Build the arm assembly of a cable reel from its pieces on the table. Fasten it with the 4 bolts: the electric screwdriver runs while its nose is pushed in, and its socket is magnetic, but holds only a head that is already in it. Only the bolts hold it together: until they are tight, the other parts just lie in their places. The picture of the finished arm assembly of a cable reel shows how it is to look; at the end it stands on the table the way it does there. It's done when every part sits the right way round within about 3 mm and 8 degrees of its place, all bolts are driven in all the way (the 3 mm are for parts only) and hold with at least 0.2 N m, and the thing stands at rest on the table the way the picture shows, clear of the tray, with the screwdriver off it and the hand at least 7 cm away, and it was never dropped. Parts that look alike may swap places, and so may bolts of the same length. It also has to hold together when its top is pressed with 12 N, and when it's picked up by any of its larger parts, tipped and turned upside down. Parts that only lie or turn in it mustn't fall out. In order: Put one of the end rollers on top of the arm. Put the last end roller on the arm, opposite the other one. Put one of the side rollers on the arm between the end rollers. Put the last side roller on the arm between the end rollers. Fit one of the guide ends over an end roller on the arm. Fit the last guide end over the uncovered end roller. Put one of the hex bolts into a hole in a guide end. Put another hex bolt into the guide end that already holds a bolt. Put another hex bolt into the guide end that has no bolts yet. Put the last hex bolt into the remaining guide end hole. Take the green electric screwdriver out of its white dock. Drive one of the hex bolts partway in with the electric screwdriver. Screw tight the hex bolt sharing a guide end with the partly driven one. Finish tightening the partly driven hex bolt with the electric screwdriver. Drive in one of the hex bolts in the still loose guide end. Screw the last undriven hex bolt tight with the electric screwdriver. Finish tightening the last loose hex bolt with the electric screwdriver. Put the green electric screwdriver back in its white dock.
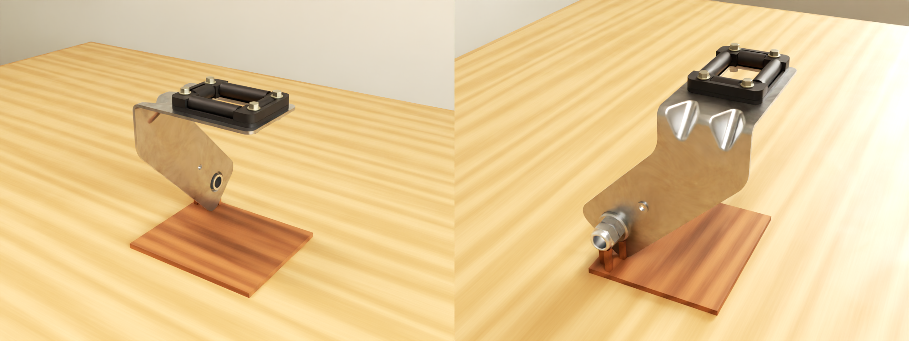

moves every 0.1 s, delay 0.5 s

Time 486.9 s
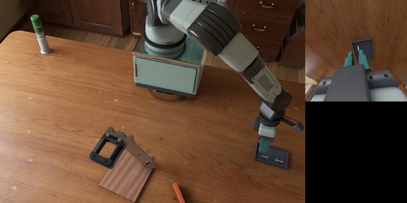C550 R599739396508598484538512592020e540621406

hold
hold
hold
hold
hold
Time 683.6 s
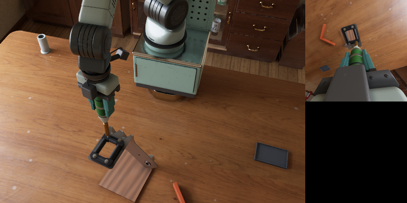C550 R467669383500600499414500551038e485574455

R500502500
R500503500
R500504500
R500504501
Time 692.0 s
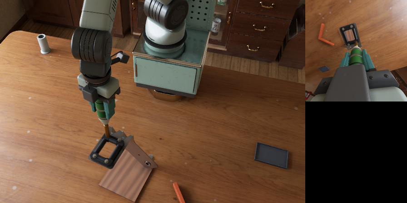C550 R467672384499600499414500551038e485574454

R518499491
R514501493
R508501496
R505502497
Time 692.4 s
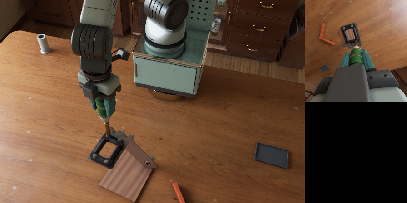C550 R469669383500600499414500551038e487574455

R502503498
R501502500
R500501500
R500501500
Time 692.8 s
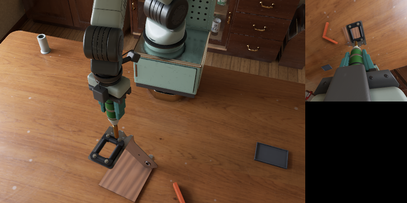C550 R475669381499600499414500551038e488574453

R499501500
R499501501
R500501500
R500501500
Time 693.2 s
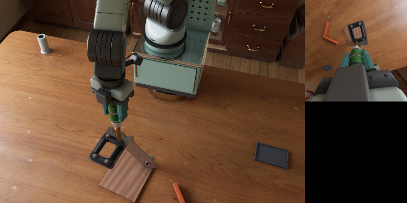C550 R476670380500600499414500551038e488574452

hold
R500501499
hold
hold
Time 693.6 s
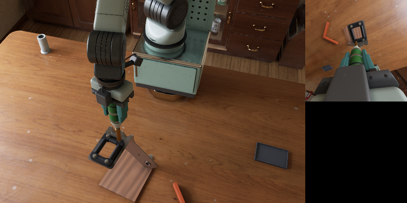C550 R476671380500600499414500551038e487574452

hold
hold
hold
hold
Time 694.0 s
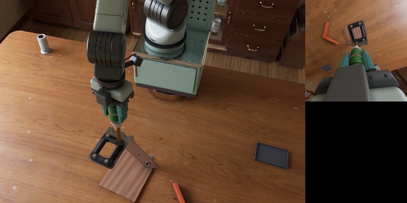C550 R476671380500600499414500551038e487575452

R500499500
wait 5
R500500500
R500501500
R500502500
R500503500
hold
R500503500
hold
R500504500
hold
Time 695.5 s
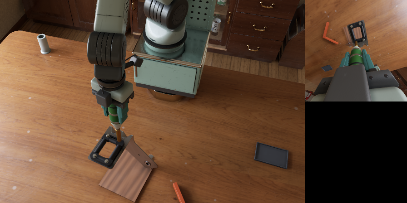C550 R476671380500600499414500551038e487575452

Re496501500
R500503500
hold
R500504501
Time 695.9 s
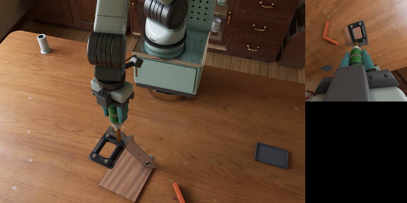C550 R476672380500600499414500551038e487575451

hold
hold
hold
R500504500
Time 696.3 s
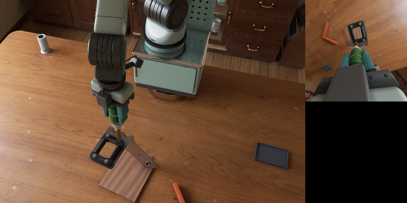C550 R476672380500600499414500551038e486575451

hold
hold
hold
hold
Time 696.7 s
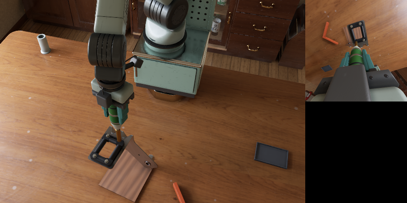C550 R476672380500600499414500551038e486575452

hold
hold
hold
R500504500
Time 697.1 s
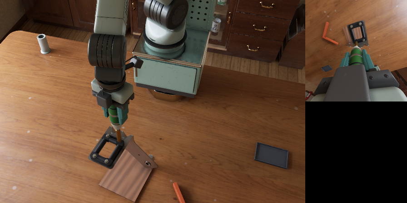C550 R476673380500600499414500551038e486575451

hold
hold
hold
hold
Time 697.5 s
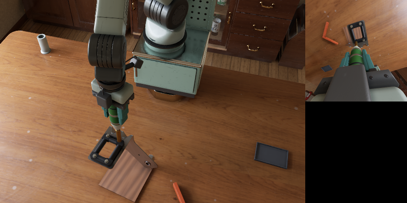C550 R476673380500600499414500551038e486575451

hold
R500503500
R500504500
hold
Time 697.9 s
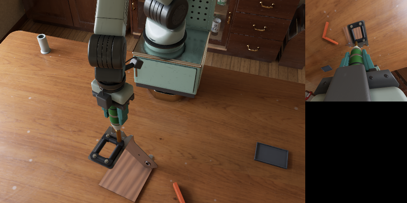C550 R476673380500600499414500551038e486575451

hold
hold
hold
R500504500
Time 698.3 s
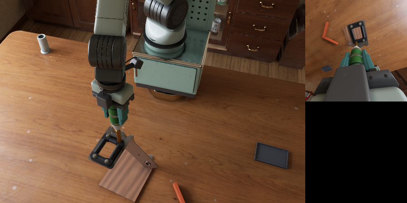C550 R476673380500600499414500551038e486575451

hold
hold
R500503501
hold
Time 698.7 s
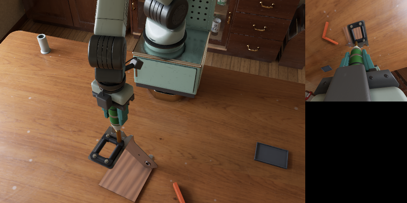C550 R476673379500600499414500551038e486575451

hold
hold
hold
hold
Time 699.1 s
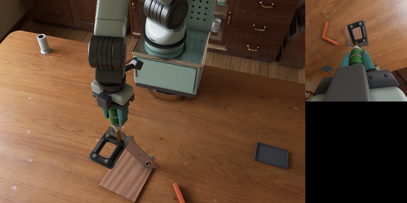C550 R476674379499600499413500550038e486575451

hold
hold
hold
hold
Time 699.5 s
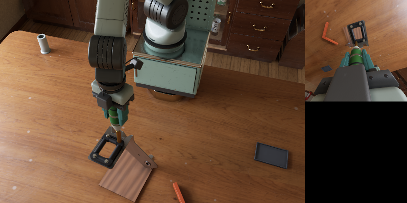C550 R476674380500600499414500551038e486575451

hold
hold
hold
hold
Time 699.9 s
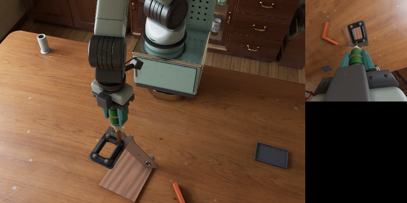C550 R476674380500600499414500551038e486575451

hold
hold
hold
hold
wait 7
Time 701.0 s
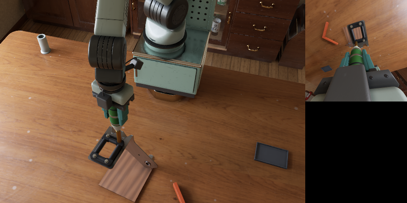C550 R476674380500600499414500551038e486575451

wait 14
R500502501
R500500501
R500498501
R500497501
R500495500
R500491500
R497489502
R491492504
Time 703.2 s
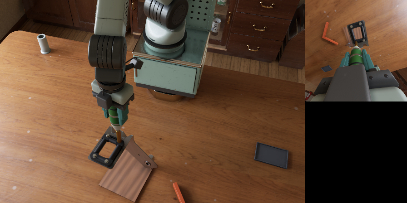C550 R476673380500600499414500551038e486575451

R485495506
R482497508
R485499508
R490500505
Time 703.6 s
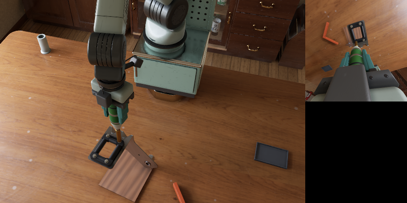C550 R476671380500600499414500551038e487575452

R494501503
R497502501
R498503501
R499502500
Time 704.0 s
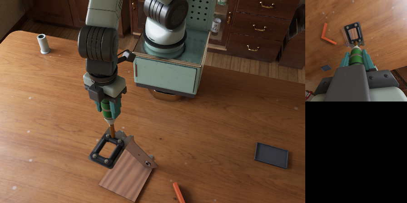C550 R470669383500600499414500551038e486574455

R500501500
R500501500
R500501500
R500502500
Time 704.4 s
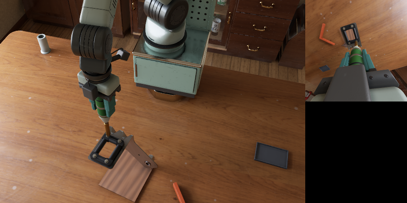C550 R467670384500600499414500551038e485574455

R500503500
R500504500
R500504501
hold
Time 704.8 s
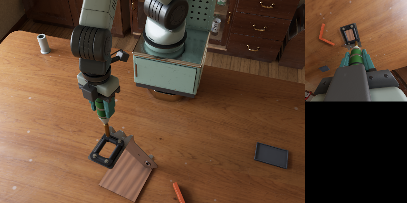C550 R467671384500600499414500551038e485574455

R500503500
hold
R500502500
hold
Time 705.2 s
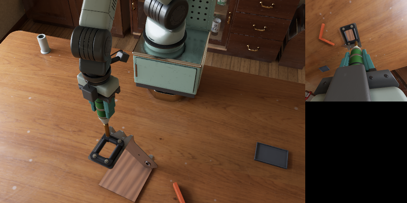C550 R467672384500600499414500551038e485574454

R500502500
R500503500
hold
R500503500
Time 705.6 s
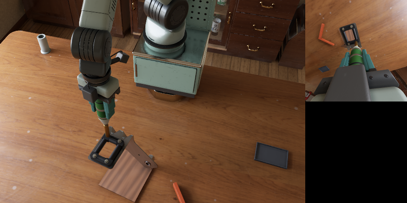C550 R467672384500600499414500551038e484575454

hold
hold
hold
hold
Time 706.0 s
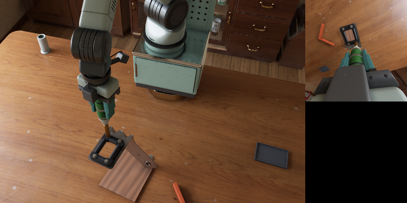C550 R467673384500600499414500551038e484575454

R500503501
hold
hold
R501503500
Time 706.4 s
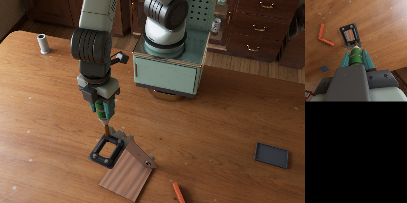C550 R467673384500600499414500551038e484575454

hold
hold
R500503500500500500500
hold
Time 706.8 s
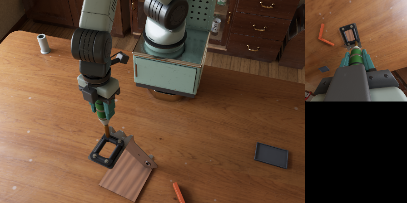C550 R467673384500600498414501551038e484575454

hold
hold
hold
R500503500
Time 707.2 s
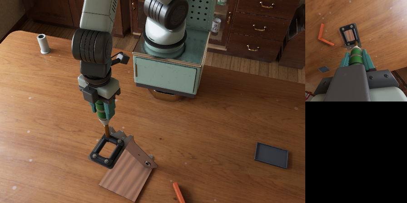C550 R467673384499600499414500551038e484575454

hold
hold
R500503501
hold
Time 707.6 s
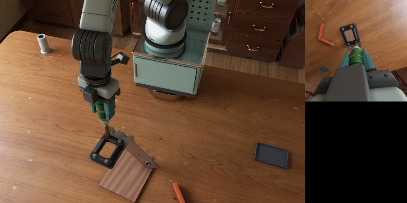C550 R467673384499600499414500551038e484575454

R500503501
hold
hold
R500503500
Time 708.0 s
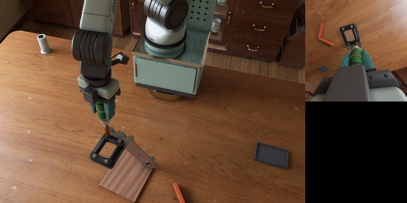C550 R467674384499600499413500550038e484575454

hold
hold
hold
hold
hold
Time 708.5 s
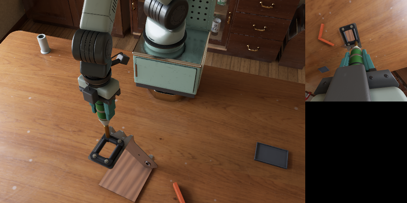C550 R467674384499600498414500551038e484575454

hold
hold
hold
hold
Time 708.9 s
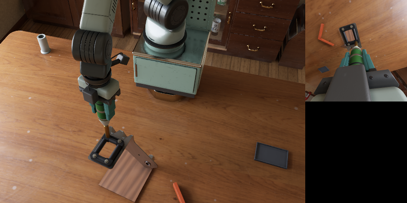C550 R467674384499600499414500551038e484575454

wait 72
R500501501
R500498501
R500496500
R500494501
R499489501
R496487505
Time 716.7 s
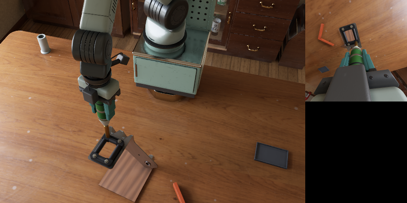C550 R467674384499600499414500551038e484575454

R489494517
R482501529
R478502537
R476502541
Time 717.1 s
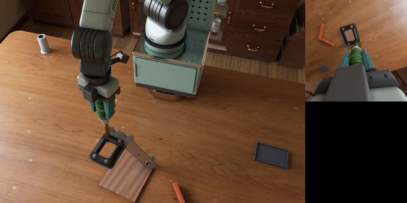C550 R467671384499600499414500551038e485574455

R474503544
R473504544
R473504544
R472504545
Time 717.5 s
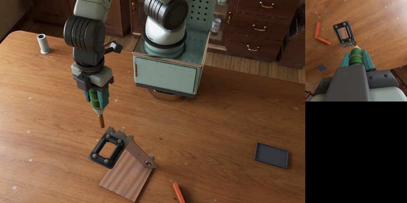C550 R460671395499600499414500551038e487571462

R473504543
R473505543
R474505543
R474504542
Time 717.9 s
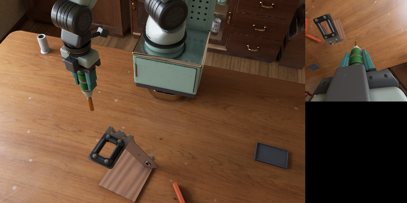C550 R450672412499600498414500551038e489569468

R474504544
R474503545e491501514
R474503544
R473503544
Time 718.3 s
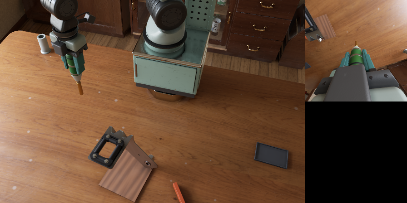C550 R437675433499600498414500551038e488568475

R473503542
R473503543
R474505542
R475505542
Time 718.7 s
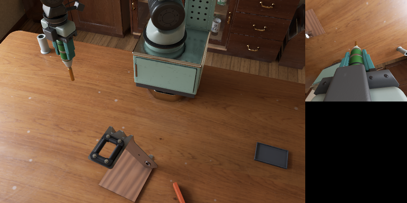C550 R426677452499600498414500551038e485569481

R474504544
R474503542
R473503543
R473504543
